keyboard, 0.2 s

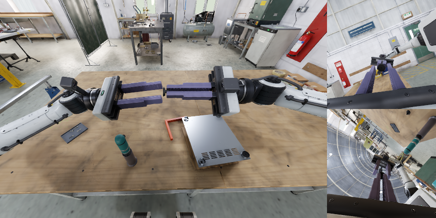R 20 178 246, -100 0 0, 0 50 -87, 8. L -16 181 246, 99 -17 -4, 0 25 -97, 38. Base. Head 0 45. Camera 538, 0 71 71, 100 0 0

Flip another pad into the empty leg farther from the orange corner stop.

R> x8 L> d5
